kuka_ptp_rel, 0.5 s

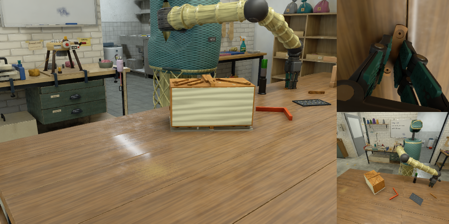R joints 96 -14 67 91 -84 -66 -153, 509 370 20, 0 -1 -100, 97 -26 0, 15. Torso joints 624. Base. Camera 1552 -1230 387, -79 54 -29, 56 83 -1

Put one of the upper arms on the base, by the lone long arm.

PTP_REL {A1 3.18, A2 1.82, A3 2.27, A4 2.48, A5 1.95, A6 -1.13, A7 2.45}
GRIP(0.4)
SET_torso({t1 -3.9})
